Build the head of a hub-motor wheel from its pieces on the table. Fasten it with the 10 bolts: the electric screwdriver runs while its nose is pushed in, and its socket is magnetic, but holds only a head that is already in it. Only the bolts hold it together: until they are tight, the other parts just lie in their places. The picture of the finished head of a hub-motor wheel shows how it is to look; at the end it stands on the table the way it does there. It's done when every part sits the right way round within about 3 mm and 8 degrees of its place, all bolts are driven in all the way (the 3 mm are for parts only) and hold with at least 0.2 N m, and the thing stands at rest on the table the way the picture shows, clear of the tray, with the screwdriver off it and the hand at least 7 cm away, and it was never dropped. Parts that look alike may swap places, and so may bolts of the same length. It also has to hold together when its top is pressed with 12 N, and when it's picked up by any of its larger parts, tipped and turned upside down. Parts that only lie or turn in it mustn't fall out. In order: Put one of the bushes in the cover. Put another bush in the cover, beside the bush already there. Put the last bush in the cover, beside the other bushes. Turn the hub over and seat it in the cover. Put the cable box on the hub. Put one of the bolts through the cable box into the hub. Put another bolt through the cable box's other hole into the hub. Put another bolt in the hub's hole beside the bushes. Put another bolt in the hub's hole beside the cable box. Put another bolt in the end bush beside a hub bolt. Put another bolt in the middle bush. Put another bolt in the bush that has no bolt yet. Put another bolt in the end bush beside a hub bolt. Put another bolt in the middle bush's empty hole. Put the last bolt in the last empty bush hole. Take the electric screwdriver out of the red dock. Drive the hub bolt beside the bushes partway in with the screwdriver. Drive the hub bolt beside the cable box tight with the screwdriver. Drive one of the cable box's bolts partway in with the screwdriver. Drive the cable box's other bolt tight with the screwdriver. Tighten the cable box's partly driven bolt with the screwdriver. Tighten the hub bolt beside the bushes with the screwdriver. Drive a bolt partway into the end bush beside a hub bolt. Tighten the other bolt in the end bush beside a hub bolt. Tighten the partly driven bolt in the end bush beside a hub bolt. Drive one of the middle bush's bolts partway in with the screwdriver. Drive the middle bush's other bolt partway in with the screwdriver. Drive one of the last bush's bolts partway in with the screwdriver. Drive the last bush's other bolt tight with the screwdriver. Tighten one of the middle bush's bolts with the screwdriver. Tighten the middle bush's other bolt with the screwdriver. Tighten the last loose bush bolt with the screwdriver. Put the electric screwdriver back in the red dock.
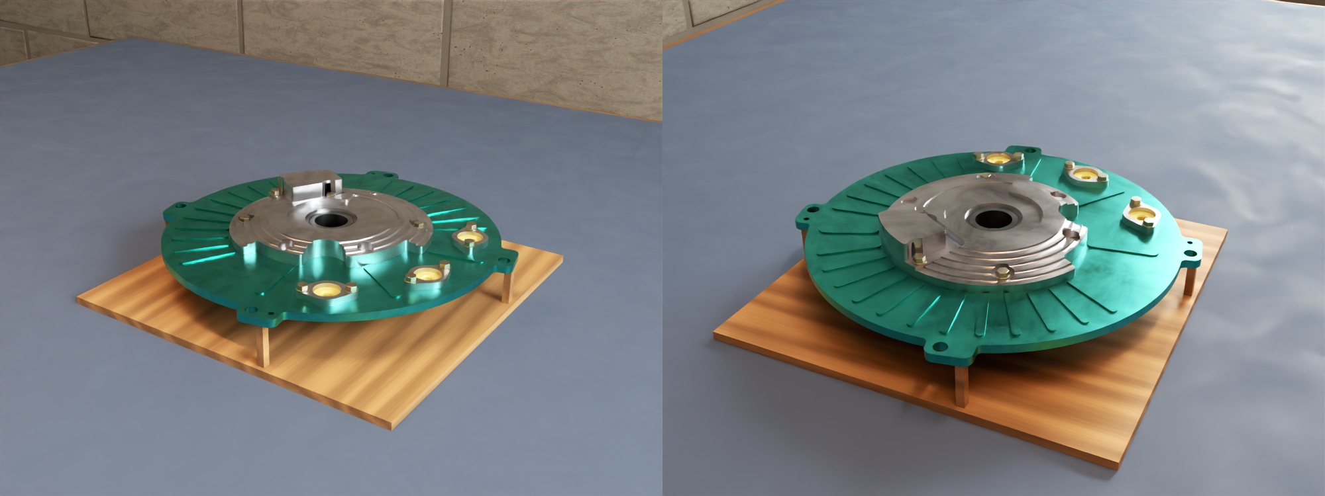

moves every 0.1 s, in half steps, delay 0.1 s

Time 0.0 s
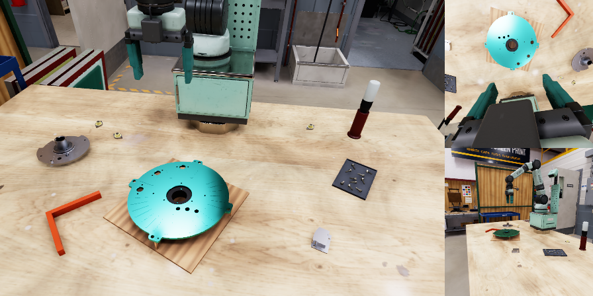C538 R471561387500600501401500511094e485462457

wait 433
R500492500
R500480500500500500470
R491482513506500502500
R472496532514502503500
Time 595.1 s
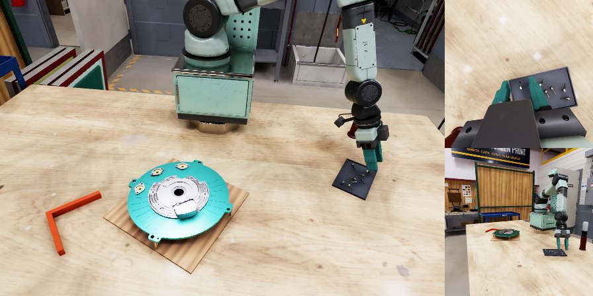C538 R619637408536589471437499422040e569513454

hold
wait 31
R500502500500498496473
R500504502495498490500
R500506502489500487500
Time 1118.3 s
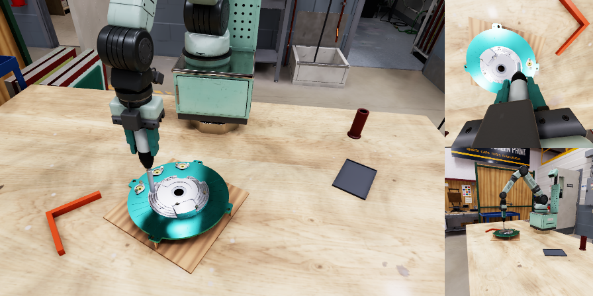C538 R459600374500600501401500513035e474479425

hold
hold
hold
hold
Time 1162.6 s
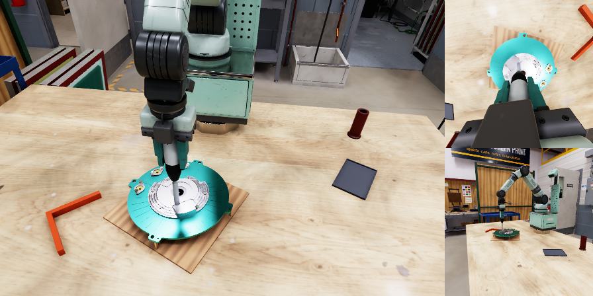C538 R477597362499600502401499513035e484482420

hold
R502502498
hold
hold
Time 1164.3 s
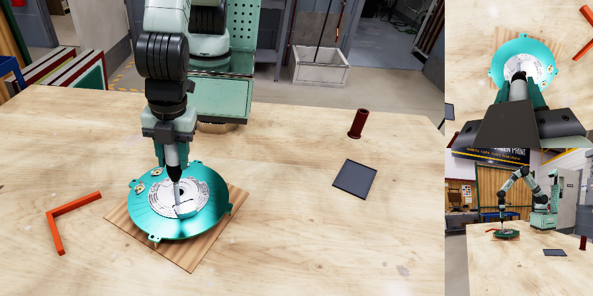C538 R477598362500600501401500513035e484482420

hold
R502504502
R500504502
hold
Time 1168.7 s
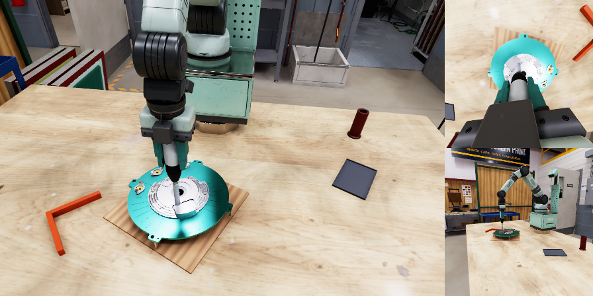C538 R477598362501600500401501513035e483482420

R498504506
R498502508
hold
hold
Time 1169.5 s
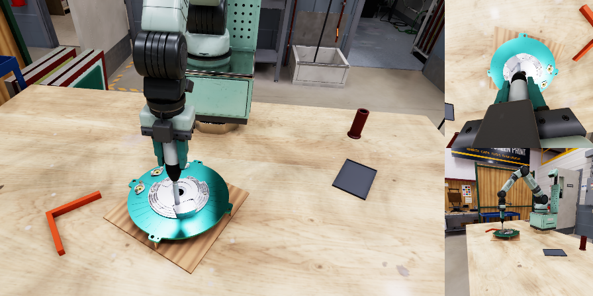C538 R477598362501600499401501513035e483482421

hold
hold
hold
hold
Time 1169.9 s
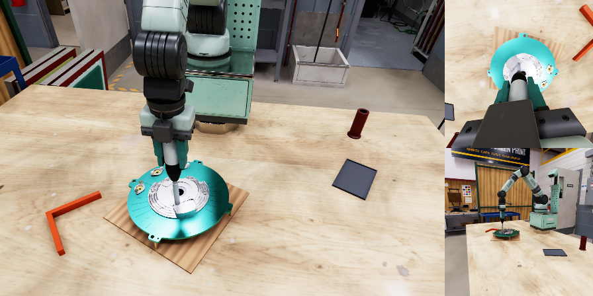C538 R477598363501600499401501513035e483482421

hold
hold
hold
hold
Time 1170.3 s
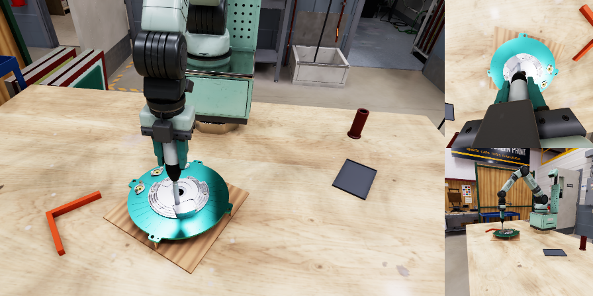C538 R477598363501600499401501513035e483482421

hold
hold
R500504502
R500506500
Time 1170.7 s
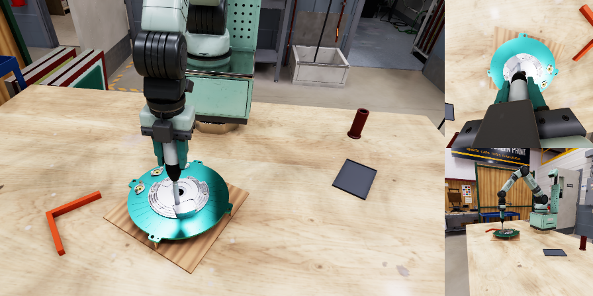C538 R477598363501600499401501513035e483482421

hold
R500506502
hold
R500506504
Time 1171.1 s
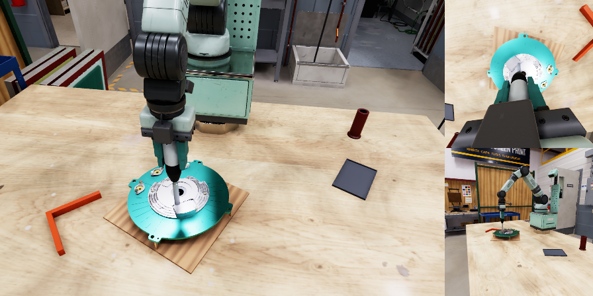C538 R477598362500600500401500513035e483482420

hold
hold
R500506502
hold
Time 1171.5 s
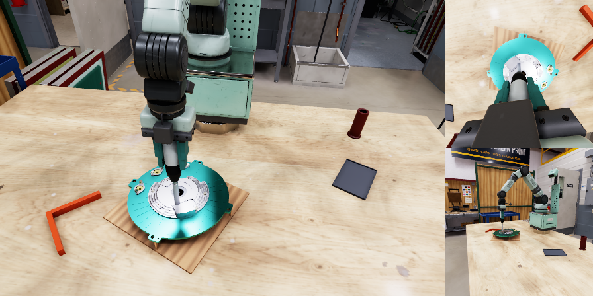C538 R477599362500600500401500513035e484482420

hold
R500506504
hold
hold
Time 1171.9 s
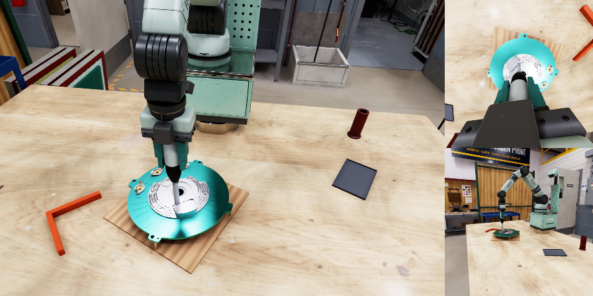C538 R477599362500600500401500513035e484482420

hold
hold
hold
hold
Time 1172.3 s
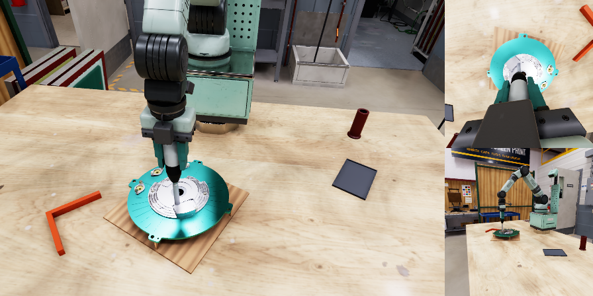C538 R477599362500600500401500513035e484482420

hold
hold
hold
hold
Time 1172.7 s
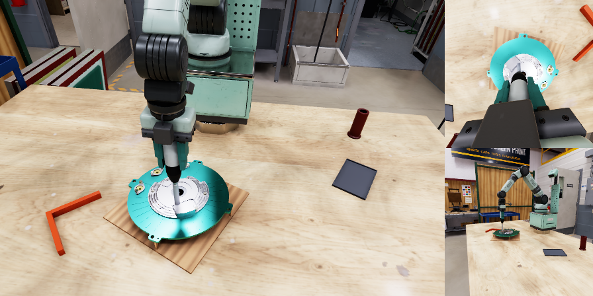C538 R477599362500600500401500513035e484482420

hold
hold
hold
hold
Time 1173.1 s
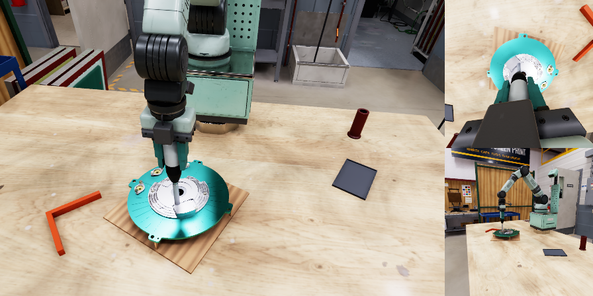C538 R477599362500600500401500513035e484482420

hold
hold
hold
hold
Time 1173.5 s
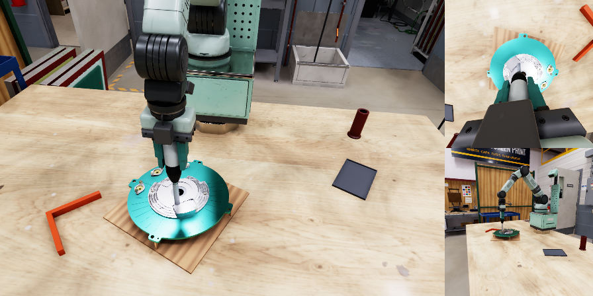C538 R477599362500600500401500513035e484482420

hold
hold
hold
hold
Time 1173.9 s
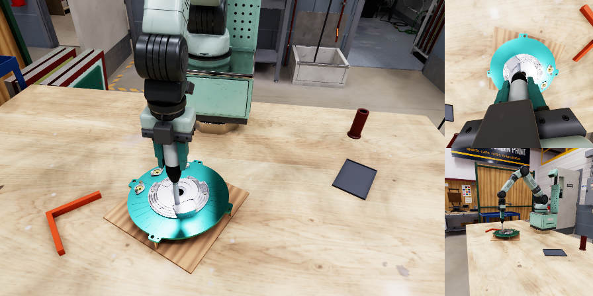C538 R477599362500600500401500513035e484482420

hold
hold
hold
hold
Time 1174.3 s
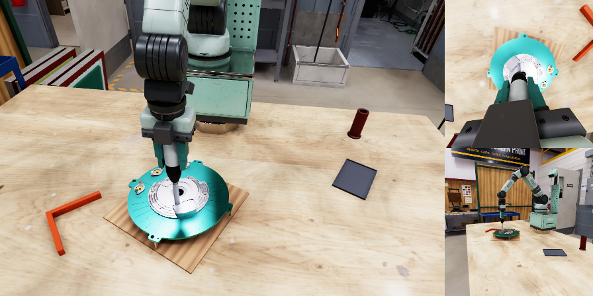C538 R477599362500600500401500513035e484482420

hold
hold
hold
hold
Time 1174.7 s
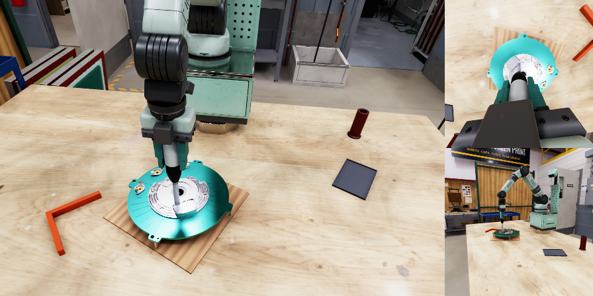C538 R477599362500600500401500513035e484482420

hold
hold
hold
hold
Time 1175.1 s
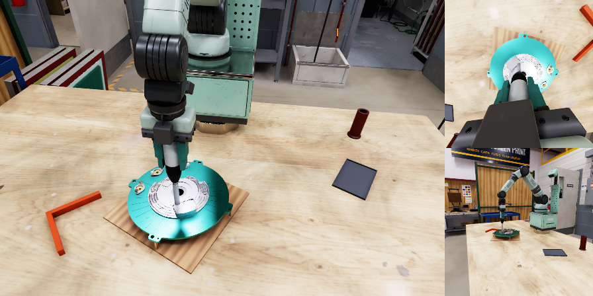C538 R477599362500600500401500513035e484482420

hold
hold
hold
hold
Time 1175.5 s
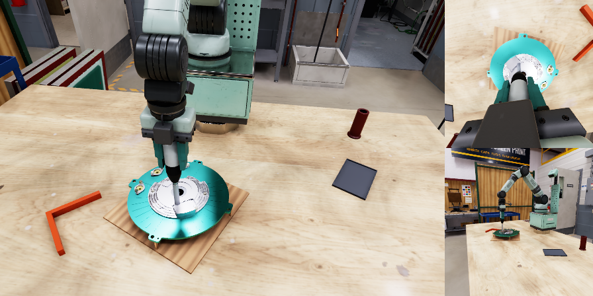C538 R477599362500600500401500513035e484482420

hold
hold
hold
hold
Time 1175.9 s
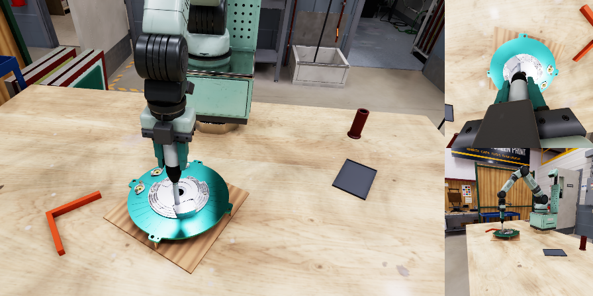C538 R477599362500600500401500513035e484482420

hold
hold
hold
hold
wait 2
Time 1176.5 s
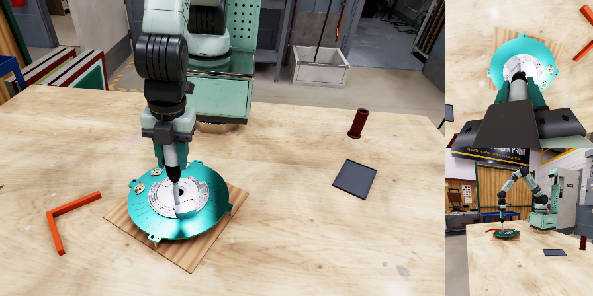C538 R477599362500600500401500513035e484482420

hold
hold
hold
hold
hold
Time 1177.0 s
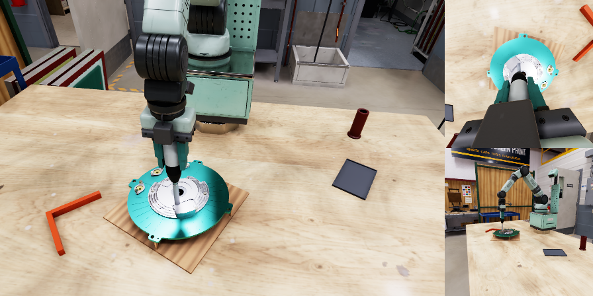C538 R477599362500600500401500513035e484482420

hold
hold
hold
hold
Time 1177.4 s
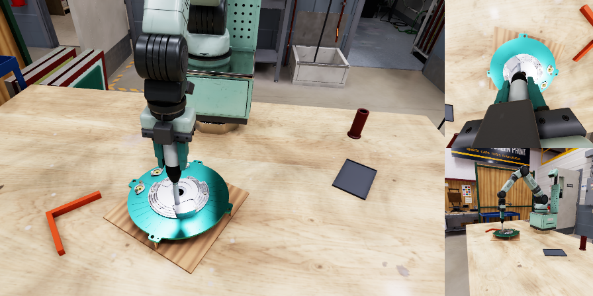C538 R477599362500600500401500513035e484482420

hold
hold
hold
hold
hold
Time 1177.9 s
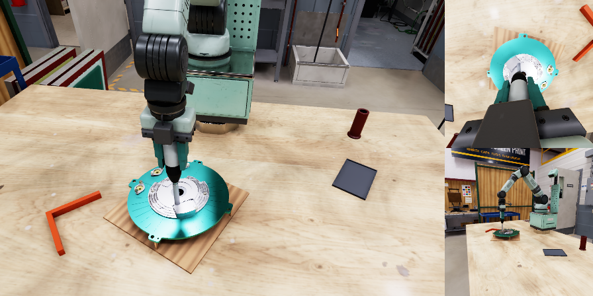C538 R477599362500600500401500513035e484482420

hold
hold
hold
hold
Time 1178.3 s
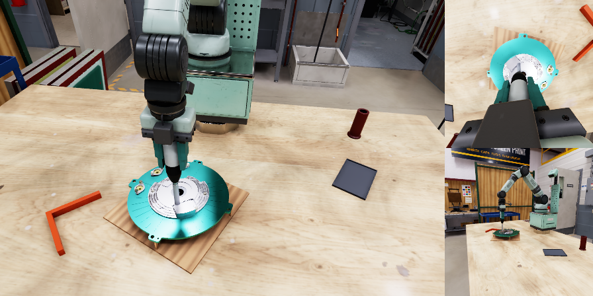C538 R477599362500600500401500513035e484482420

hold
hold
hold
hold
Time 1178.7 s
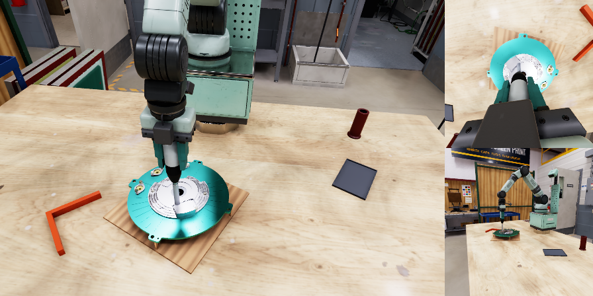C538 R477599362500600500401500513035e484482420

hold
hold
hold
hold
hold
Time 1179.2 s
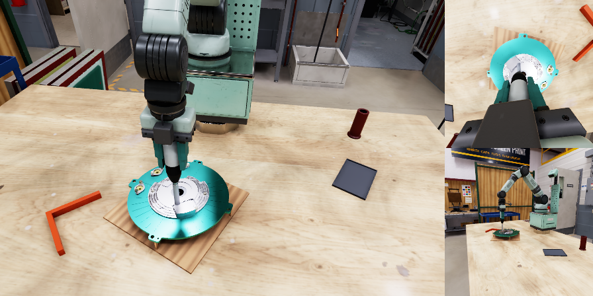C538 R477599362500600500401500513035e484482420

hold
hold
hold
hold
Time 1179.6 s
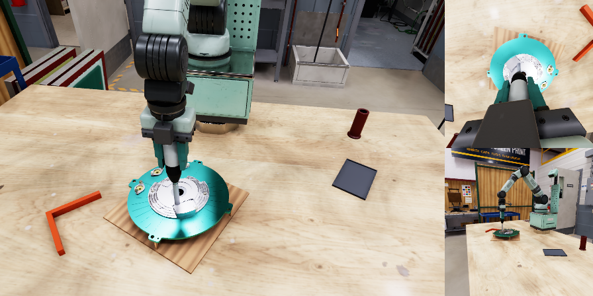C538 R477599362500600500401500513035e484482420

hold
hold
hold
hold
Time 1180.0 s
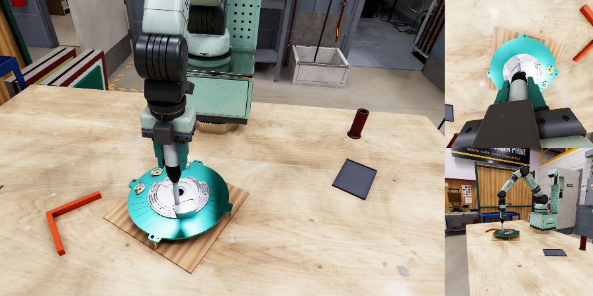C538 R477599362500600500401500513035e484482420

hold
hold
hold
hold
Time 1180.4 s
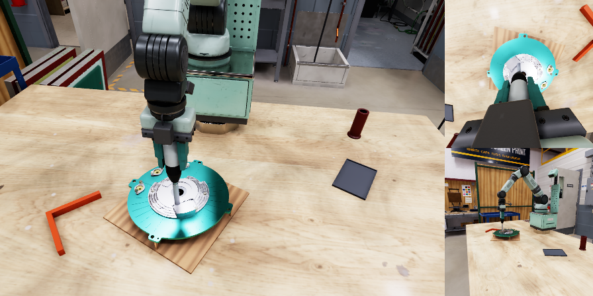C538 R477599362500600500401500513035e484482420

hold
hold
hold
hold
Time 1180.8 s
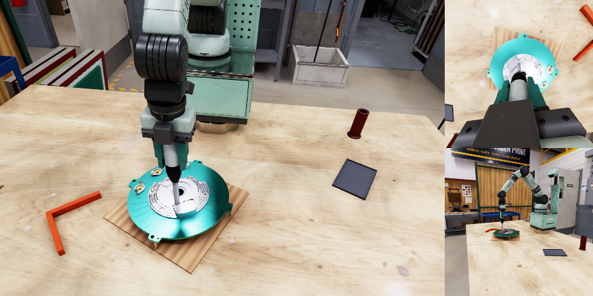C538 R477599362500600500401500513035e484482420

hold
hold
hold
hold
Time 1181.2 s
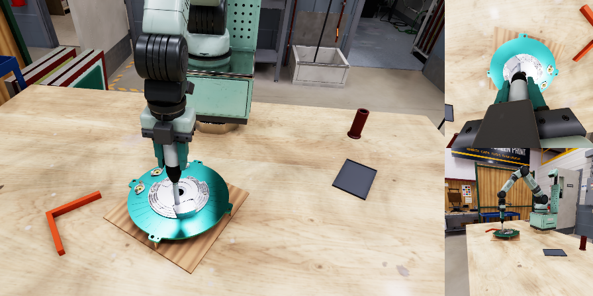C538 R477599362500600500401500513035e484482420

hold
hold
hold
hold
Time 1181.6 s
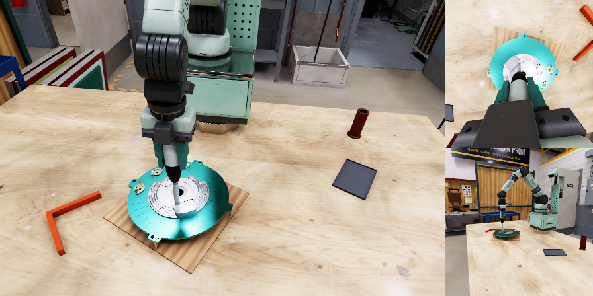C538 R477599362500600500401500513035e484482420

hold
hold
hold
hold
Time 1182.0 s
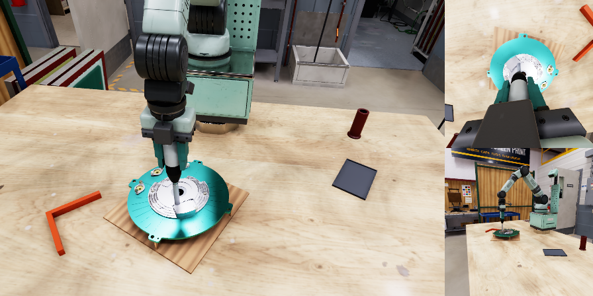C538 R477599362500600500401500513035e484482420

hold
hold
hold
hold
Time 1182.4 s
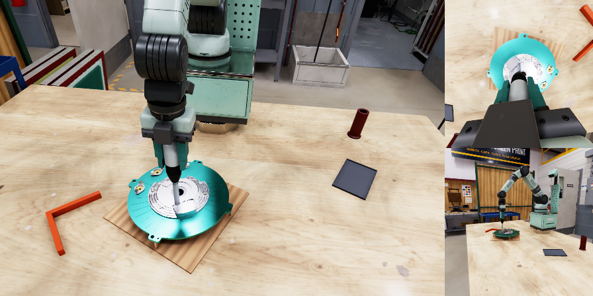C538 R477599362500600500401500513035e484482420

hold
hold
hold
hold
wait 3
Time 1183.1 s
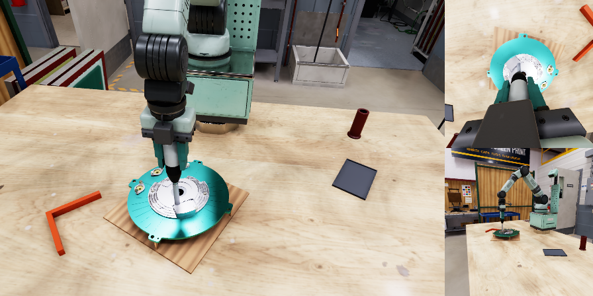C538 R477599362500600500401500513035e484482420

hold
hold
hold
hold
